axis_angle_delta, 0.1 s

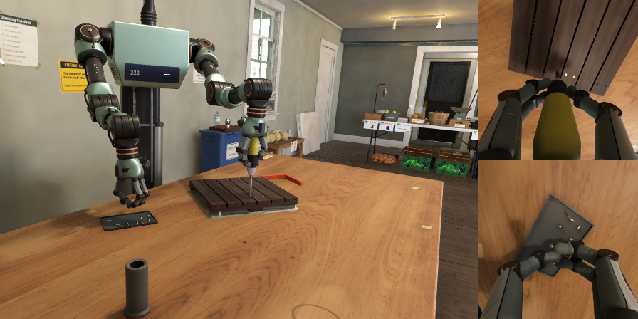R 613 -189 806, 7 5 -100, 80 60 8, 0, tips 0 -4 129, 12 3 130, -12 2 130. L 651 189 928, -3 -1 -100, -13 99 -1, 24, tips 0 21 145, 12 -19 146, -12 -21 146. Base. Camera 1579 -377 1168, -85 48 -21, 48 88 5

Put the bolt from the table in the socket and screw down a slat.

right position: 0.0 0.0 0.0; thumb: 0.0 0.5 -0.4; index: 0.0 -0.5 -0.3; middle: 0.0 -0.4 -0.2
left position: -0.1 0.0 -0.6; rotation: -0.61 0.74 -0.27 0.1; gripper: 0.9; thumb: 0.0 -2.1 -0.9; index: 0.0 1.6 -0.6; middle: 0.0 1.5 -0.5
base: 0.0 0.0 0.0
